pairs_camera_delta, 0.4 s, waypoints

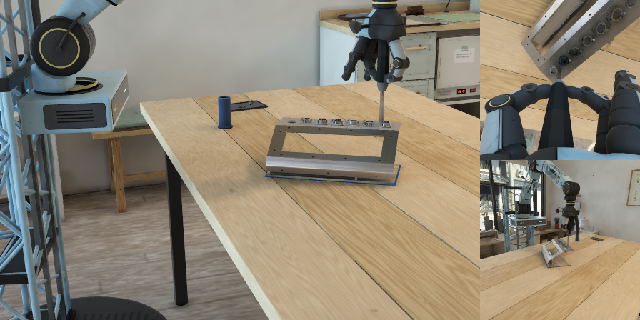R 352 -198 1752, 2 96 29, -47 -25 85, 21, tips 0 -26 158, 30 106 171, 0 19 160, -30 94 176. Camera 579, -3 -95 -31

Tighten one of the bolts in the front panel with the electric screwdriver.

position x=+0 y=+0 z=+0 rotation rx=+0.0 ry=+0.0 rz=-0.1 grip=-15 thumb thumb_x=+0 thumb_y=+12 thumb_z=-6 index index_x=+0 index_y=+0 index_z=+0 middle middle_x=+0 middle_y=-20 middle_z=-11 ring ring_x=+0 ring_y=+1 ring_z=+0
